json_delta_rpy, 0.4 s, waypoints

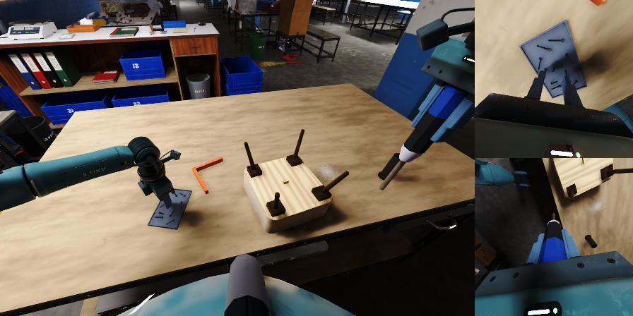R 399 -312 389, 0 0 -100, 99 17 0, 31. L 473 248 45, 1 0 -100, -70 -71 0, 34. Base. Head 2 43. Camera 112 3 576, 73 3 -68, 4 -100 0

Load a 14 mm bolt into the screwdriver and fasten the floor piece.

{"right": {"position": {"x": 0.0, "y": 0.1, "z": 0.9}, "grip": 0.00}, "left": {"position": {"x": -0.4, "y": 5.2, "z": -5.0}, "rotation": {"roll": 0.1, "pitch": 0.0, "yaw": -16.2}, "grip": 0.08}, "base": {"forward": -0.1, "left": 0.2, "turn_left": 0.0}, "head": {"pan": 0.2, "tilt": 0.0}}
